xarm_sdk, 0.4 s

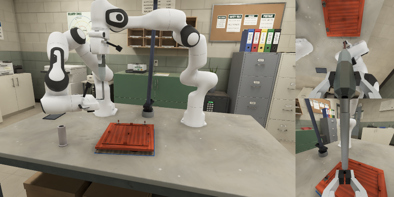R 457 -167 235, -64 77 0, 77 64 1, 3. L 451 -163 449, 0 0 -100, 98 17 0, 34. Camera 1290 263 494, -95 -20 -25, -21 98 3
right.set_servo_cartesian([456.8, -167.3, 235.4, 99.8, -89.7, -149.8])
right.set_gripper_position(28)
left.set_servo_cartesian([450.7, -162.9, 448.9, 179.7, 0.0, 100.1])
left.set_gripper_position(361)

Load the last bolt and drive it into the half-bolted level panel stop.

right.set_servo_cartesian([457.0, -167.5, 239.4, 89.7, -89.6, -139.6])
right.set_gripper_position(57)
left.set_servo_cartesian([450.6, -162.9, 450.1, 179.7, 0.0, 100.1])
left.set_gripper_position(0)
